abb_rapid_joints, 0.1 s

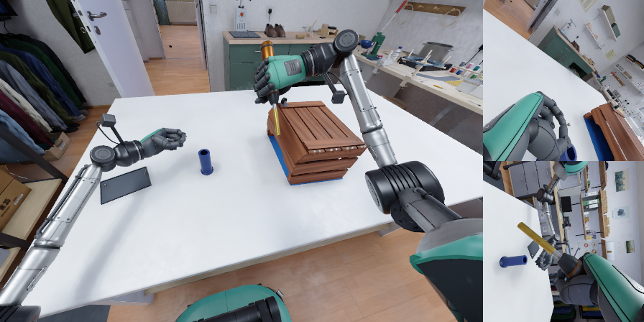R joints 59 37 -15 86 103 -88 -96, 584 -174 1031, 52 48 -70, -44 86 26, 0, tips 34 64 102, 20 39 66, 6 37 66, -10 34 62, -22 32 59. L joints 36 26 -23 87 90 -45 34, 603 42 891, -9 -98 -17, -98 6 16, 0, tips 17 -39 106, 19 -52 108, 7 -45 65, -10 -42 57, -21 -41 52. Torso joints 198. Base. Head -14 37. Camera 163 -21 1244, 65 -19 -74, -23 -97 4
T_ROB_R: MoveAbsJ [59.2,36.6,-14.8,85.9,103.1,-88.1,-95.6], vmax, fine, tool0;
T_ROB_R: g_MoveTo 0.0;
T_ROB_R: Set_thumb [34.5,64.5,102.2];
T_ROB_R: Set_index [20.4,38.7,66.1];
T_ROB_R: Set_middle [5.6,37.5,66.2];
T_ROB_R: Set_ring [-9.5,33.8,61.8];
T_ROB_R: Set_little [-22.2,32.2,59.1];
T_ROB_L: MoveAbsJ [36.4,26.1,-23.3,87.5,89.7,-45.4,34.5], vmax, fine, tool0;
T_ROB_L: g_MoveTo 0.0;
T_ROB_L: Set_thumb [17.5,-39.4,105.7];
T_ROB_L: Set_index [19.3,-51.8,107.6];
T_ROB_L: Set_middle [6.8,-44.7,64.7];
T_ROB_L: Set_ring [-10.1,-42.0,57.2];
T_ROB_L: Set_little [-21.5,-41.1,52.0];
Set_torso [198.1];
Set_base [0.0,0.0,0.0];
Set_head [-13.7,37.3];

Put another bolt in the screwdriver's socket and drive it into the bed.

T_ROB_R: MoveAbsJ [63.4,33.1,-22.4,86.6,92.1,-81.9,-87.3], vmax, fine, tool0;
T_ROB_R: Set_thumb [34.1,64.9,102.2];
T_ROB_R: Set_index [20.9,46.6,56.6];
T_ROB_R: Set_middle [4.6,47.5,59.3];
T_ROB_R: Set_ring [-10.8,43.9,54.7];
T_ROB_R: Set_little [-22.5,41.5,47.2];
T_ROB_L: MoveAbsJ [28.5,21.7,-14.7,86.3,99.0,-40.2,20.7], vmax, fine, tool0;
T_ROB_L: g_MoveTo 0.1;
T_ROB_L: Set_thumb [18.2,-41.4,104.4];
T_ROB_L: Set_index [19.9,-48.4,105.4];
T_ROB_L: Set_middle [6.7,-44.8,64.8];
T_ROB_L: Set_ring [-10.0,-41.9,57.2];
T_ROB_L: Set_little [-21.1,-41.1,52.0];
Set_base [0.0,0.1,0.0];
